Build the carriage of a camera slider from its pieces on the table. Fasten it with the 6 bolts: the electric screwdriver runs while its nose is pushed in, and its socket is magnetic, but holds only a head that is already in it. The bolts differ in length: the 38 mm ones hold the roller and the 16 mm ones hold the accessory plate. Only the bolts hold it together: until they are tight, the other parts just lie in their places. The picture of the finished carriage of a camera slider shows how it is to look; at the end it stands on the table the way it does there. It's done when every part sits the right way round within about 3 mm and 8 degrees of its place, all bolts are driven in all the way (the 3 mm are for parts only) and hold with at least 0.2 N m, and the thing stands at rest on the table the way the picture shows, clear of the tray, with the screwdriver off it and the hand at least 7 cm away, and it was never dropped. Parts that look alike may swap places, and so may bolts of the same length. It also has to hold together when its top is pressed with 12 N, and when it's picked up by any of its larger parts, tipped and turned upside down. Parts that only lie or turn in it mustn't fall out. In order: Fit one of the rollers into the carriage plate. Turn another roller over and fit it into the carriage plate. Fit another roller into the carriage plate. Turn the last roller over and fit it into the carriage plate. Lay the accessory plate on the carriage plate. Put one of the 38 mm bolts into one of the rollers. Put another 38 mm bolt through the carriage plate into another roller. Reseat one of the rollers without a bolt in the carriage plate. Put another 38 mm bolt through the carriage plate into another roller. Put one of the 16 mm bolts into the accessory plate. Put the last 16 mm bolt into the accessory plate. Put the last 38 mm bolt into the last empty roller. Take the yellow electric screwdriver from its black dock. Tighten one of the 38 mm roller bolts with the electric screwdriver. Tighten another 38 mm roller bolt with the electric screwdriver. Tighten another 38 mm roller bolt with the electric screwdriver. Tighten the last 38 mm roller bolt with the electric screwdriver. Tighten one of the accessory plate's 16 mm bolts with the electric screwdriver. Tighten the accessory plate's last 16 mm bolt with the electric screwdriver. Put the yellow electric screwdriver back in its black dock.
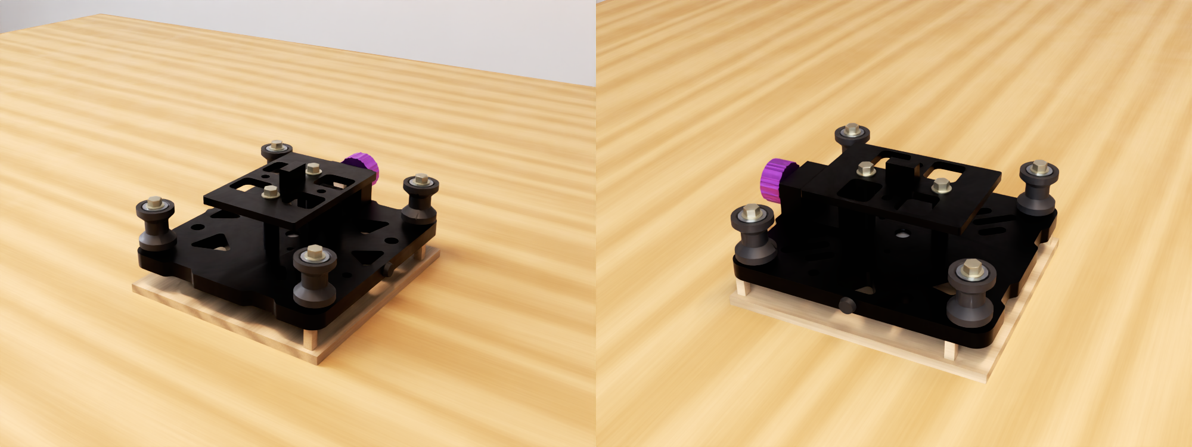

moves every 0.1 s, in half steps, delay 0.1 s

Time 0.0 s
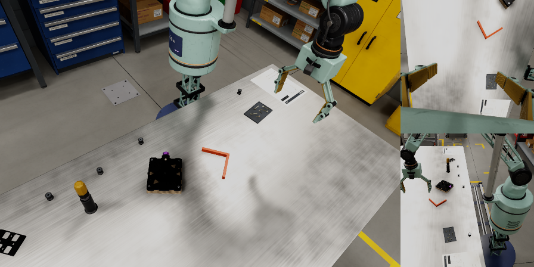C550 R608666430499600504437497578176e567492494

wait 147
B501500503
B503500508
B506500514
B509500520
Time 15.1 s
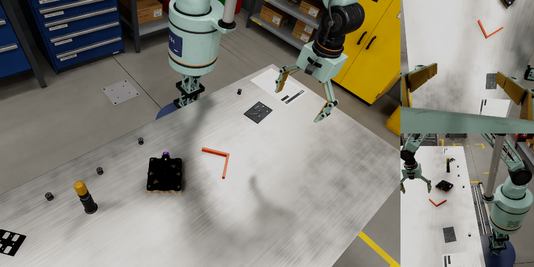C550 R610666431499600504436497577176e568492494

B511500526
B514500532
B516500537
B520499543
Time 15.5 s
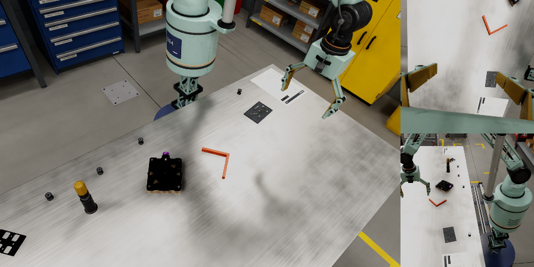C550 R619666437499600504430497572176e571492496

B523498548
B526497553
B529495558
B532493562
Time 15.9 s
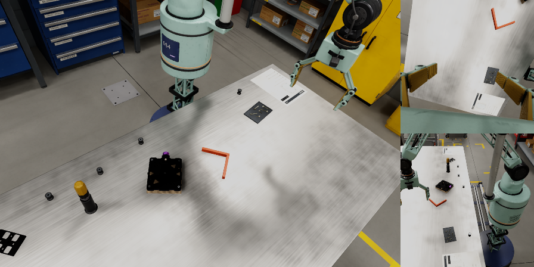C550 R631666447498600503421496561176e576492499

B535492567
B538490571
B541486575
B543482577
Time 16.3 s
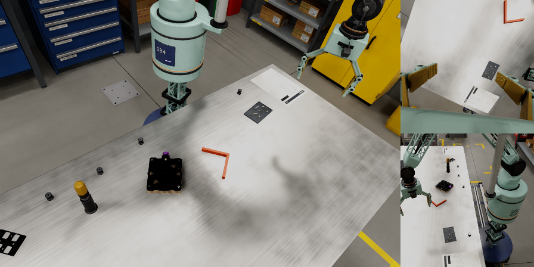C550 R644666466497600503411496545176e580492506

B545479580
B546476583
B546472586
B546468587
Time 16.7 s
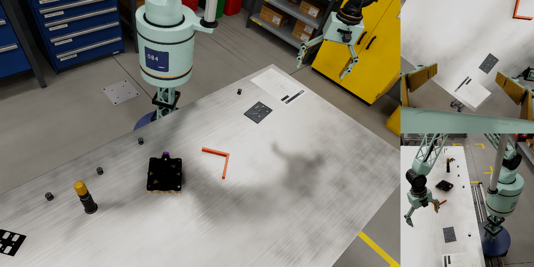C550 R648666492496600502403496523176e577492515

B545464589
B544460590
B541457590
B539454591
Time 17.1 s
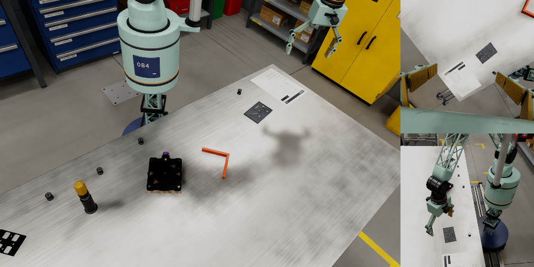C550 R641666524496600501400496497176e568492528

B536452591
B532451590
B528450589
B523451587
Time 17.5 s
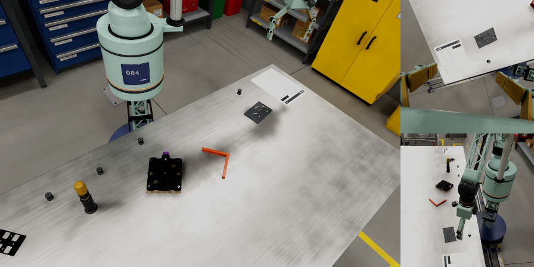C550 R621666557496600499404496472176e549492542

B519451586
B516452584
B512454582
B508457579
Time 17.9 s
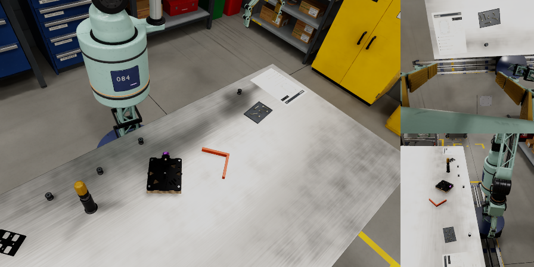C550 R592666588496600498414496449176e526492556

B505460575
B503463572
B501466568
B500469564
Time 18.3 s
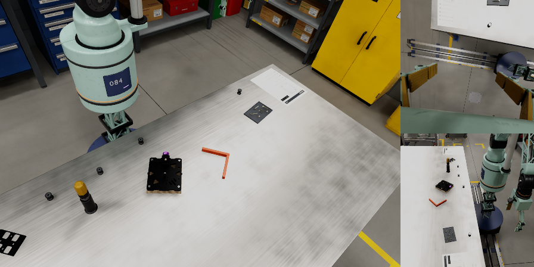C550 R560666614497600498427496432176e502492567

B498473559
B497476554
B497479550
B496482545
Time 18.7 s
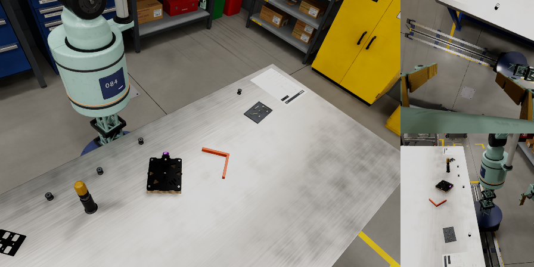C550 R531666631497600497439496421176e481492575

B496486539
B497488534
B497490528
B497492522
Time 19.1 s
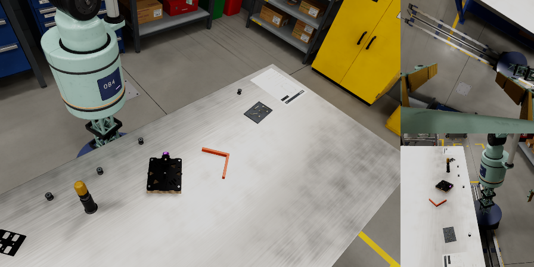C550 R512666641497600497448496414176e467492581

B498495516
B499497510
hold
hold
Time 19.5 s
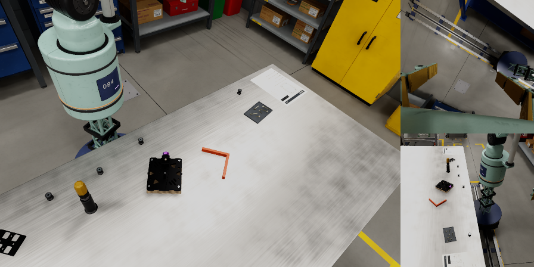C550 R504666645497600498452497412176e460492583

hold
hold
hold
hold
hold
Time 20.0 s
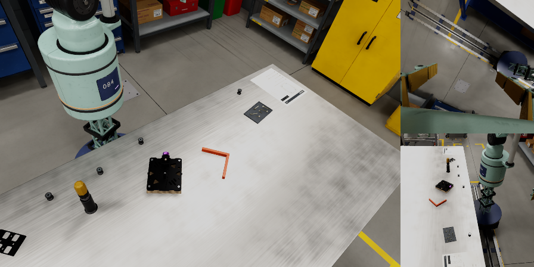C550 R504666645497600498452497412176e461492582

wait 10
R504504492498502501500
R508510482498504501500
R520520461494508500460
R532530437489514500460
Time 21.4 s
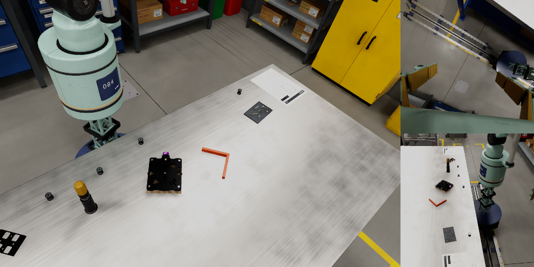C550 R505667642496600497450495413176e461492582

R541540421485518499460
R542548412481520501460
R543548408478520499460
R547546406478522498460
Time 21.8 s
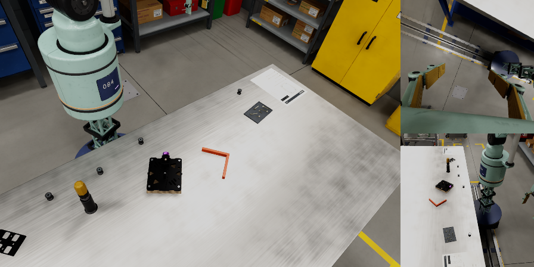C550 R513676626495599487439486422134e469496581

R546542404477522496460
R546542404475522494460
R543542408474524493460
R544544411471524491460
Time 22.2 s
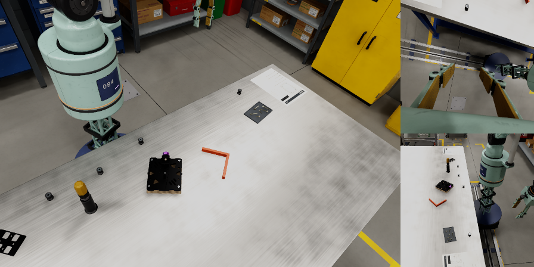C550 R522684607493596474427477435077e480503581

R545544413471522491470
R548546416471522489500
R548548416471522489500
R547550413468522488500
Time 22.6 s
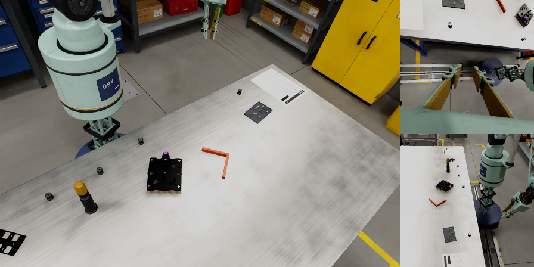C550 R532693589491590458416470454040e491514582

R544548411468522488500
R543548408468520488500
R545546409470520488500
R547544413470520488500
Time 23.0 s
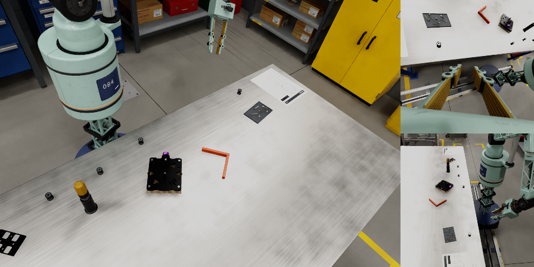C550 R541703571488581442409468475040e504529583

R544542411470520488500
R542542410469520486500
R543544408469518486500
R545546407472518487500
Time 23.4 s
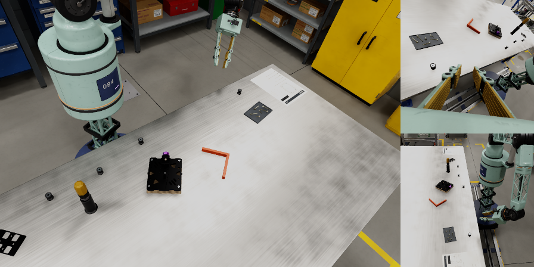C550 R550712552483569430404472496040e517547580

R547546406474518486500
R543544408474518486500
R543546409476518487500
R548550410478518487500
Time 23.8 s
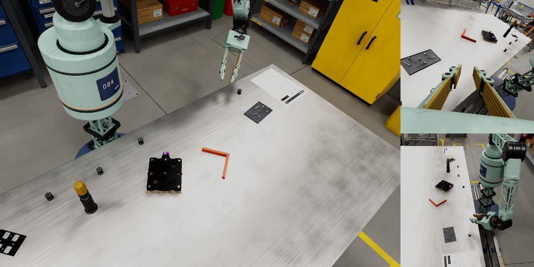C550 R559721533476558422403480515040e530565573

R551550407481518488500
R547548408481516488500
R542548412483514487500
R537554420485512488500
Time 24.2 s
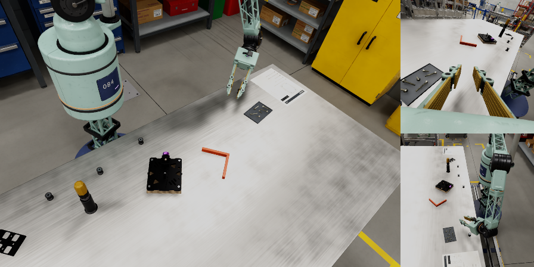C550 R569731515468550419406490532040e541585561

R525554442490508491500
R512550470
R504532492
R501516502
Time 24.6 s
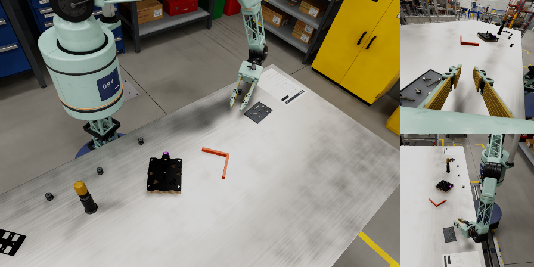C550 R573742504464546419408496539040e547600551

R501504502
R500500500
hold
hold
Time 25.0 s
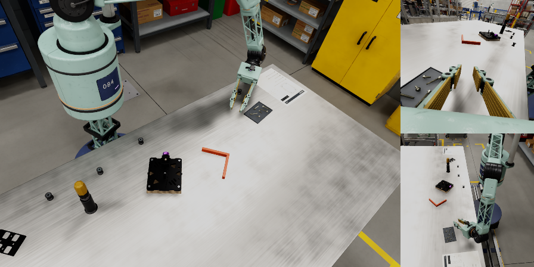C550 R573743504466547418407497537040e547601552

hold
hold
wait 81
R501490502
R501476504502500499500
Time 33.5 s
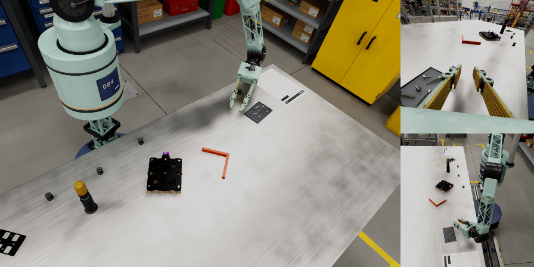C550 R573743505466547418407497537040e547601552

R503472509511500502500
R504480518525500506500
R506488521535500508500
R506492521539500509500
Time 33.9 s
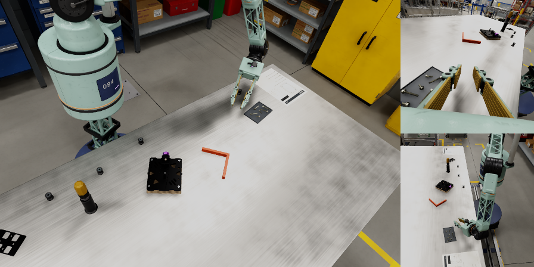C550 R574738507465554424407491536040e547592551

R505494519542502510500
R503496520542502510500
R503496520543502508500
R502496518543502506500
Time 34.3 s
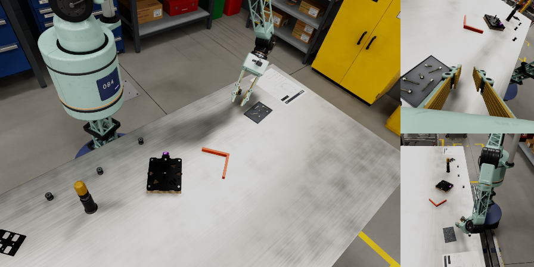C550 R575737511462570440408475530040e547578544

R506496515543502506500
R506500517543502506500
R506500517543502506500
R504498516544502505500
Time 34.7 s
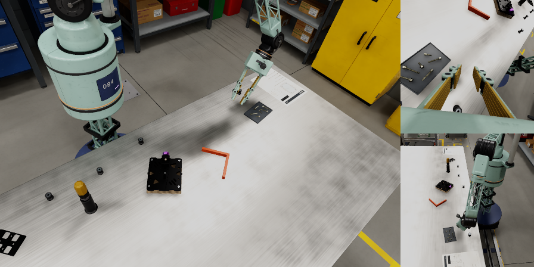C550 R575736515459582461409464521040e548567533

R506498515544500505500
R506498517544500503500
R507500519544500503500
R506498517544502503500
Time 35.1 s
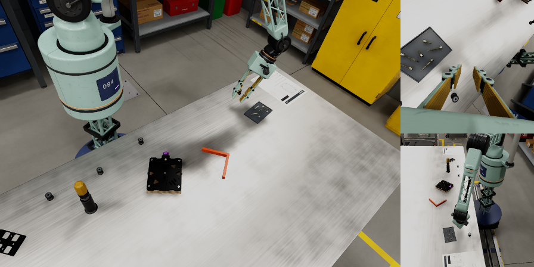C550 R576736519456589485410457509040e549561521

R504496518546502502500
R502496516545500501500
R504496516544500499500
R506496517544500499500
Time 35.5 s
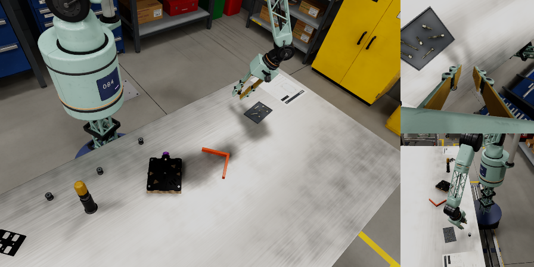C550 R577735522456589510410456495040e550559509

R508496516544502499500
R506496517544502499500
R504496518544502497500
R506498517544502497500
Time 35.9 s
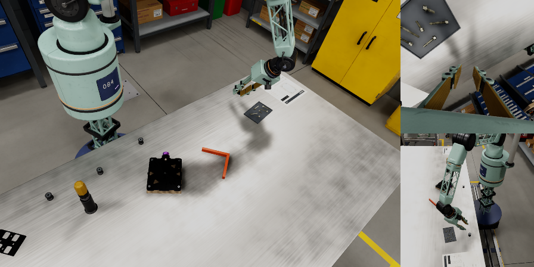C550 R578733526456583534410460482040e552561497

R504498518544502497500
R506500517545502494500
R504500518545502494500
R504498518543502495500
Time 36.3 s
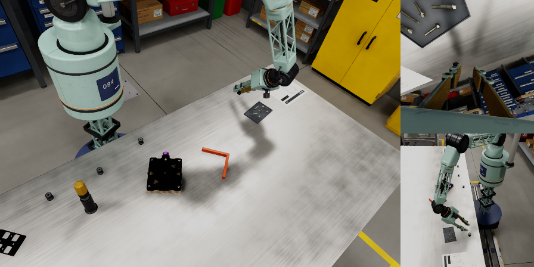C550 R579733530459572556409470472040e553567486

R507500519543504495500
R508498521544504492500
R506500521543502490500
R506502523543502490500
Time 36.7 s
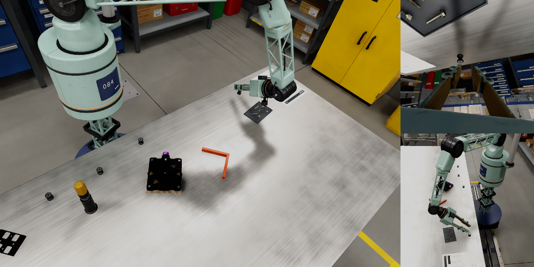C550 R580732533462556574408484465040e555578477

R507506525541502491500
R506512523537504491500
R504522518526504495500
R502528510
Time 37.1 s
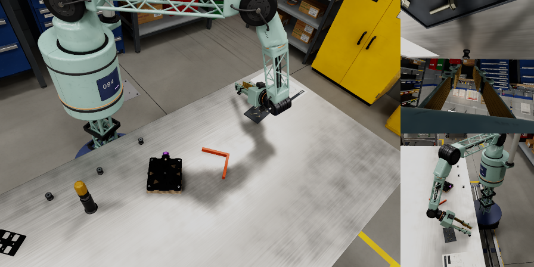C550 R581733538465538586407499463040e557592472

R501522504506502500500
hold
R500502500
hold
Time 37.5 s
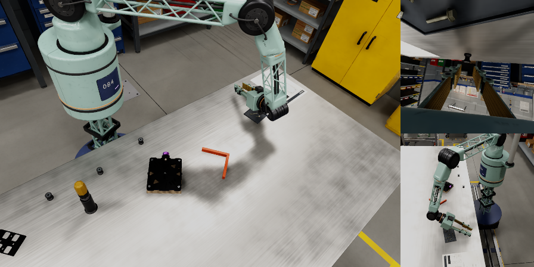C550 R581737539466535587407500463040e558600471

hold
hold
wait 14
R502504499
R502508499
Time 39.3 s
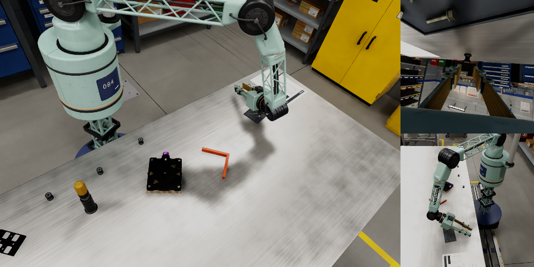C550 R581737539466535587407500464040e558600471

R504512500
R505512502
R504510500
R504510499
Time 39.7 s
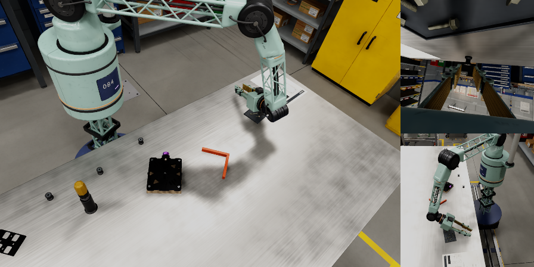C550 R582739539466535587407500464040e558603471

R504510499
R502512499
R499512498
R499512498
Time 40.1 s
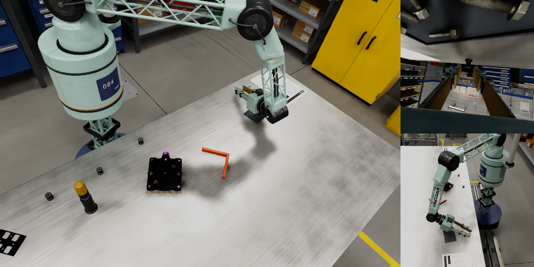C550 R583742539466535587407500463040e558605471

R499512498
R500512500
R500512500
R500510500
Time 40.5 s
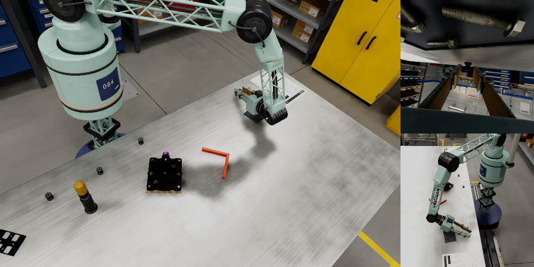C550 R583744538466535587407500464040e558608470

R499510498
R499510498
R500512500
R500500500
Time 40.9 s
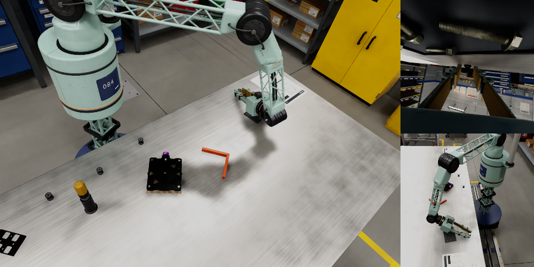C550 R583746538466534588407501464040e558610470

hold
hold
hold
hold
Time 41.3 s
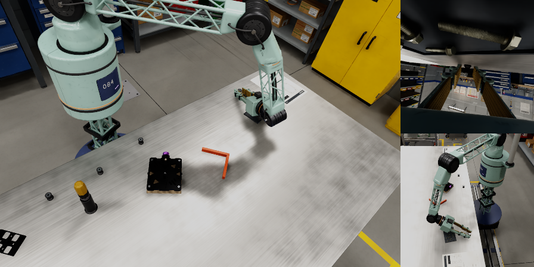C550 R583746538466535588407501464040e558610470

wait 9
R500498500
R500498500500500500470
hold
hold
